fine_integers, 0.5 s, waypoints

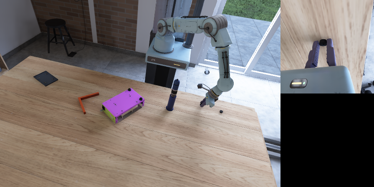R 439 343 26, 1 -38 -92, -100 0 -1, 19. Base. Camera 1322 106 825, -71 -14 -69, -26 96 7
43908,34330,2591,20055,-20119,4060,1947,0,0,0

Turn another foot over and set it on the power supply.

43895,34701,2145,16756,-16740,8328,1642,-1,0,1
